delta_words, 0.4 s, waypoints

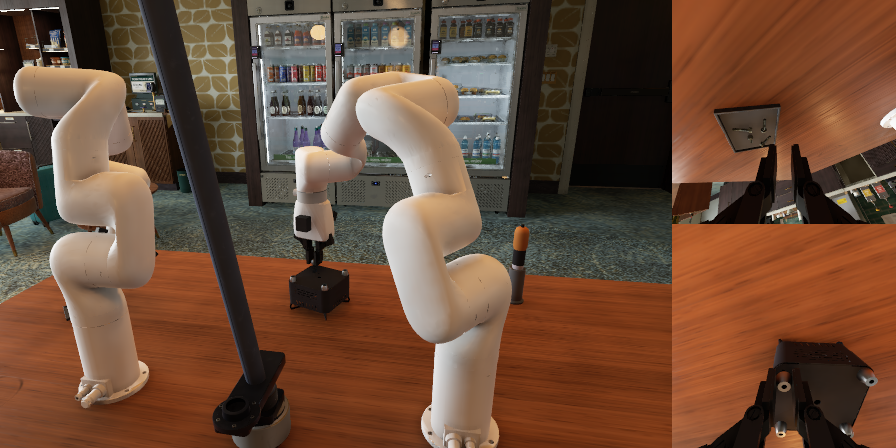R -67 465 1094, 0 100 -1, 87 0 -49, 16. L -602 498 1052, -22 85 -49, 65 -24 -72, 15. Camera 582, -1 33 94, 100 2 0

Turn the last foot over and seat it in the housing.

R down 3 away 1 tipaway 0 close 10 L left 48 down 17 near 5 tipaway 4 cw 6 tipleft 14
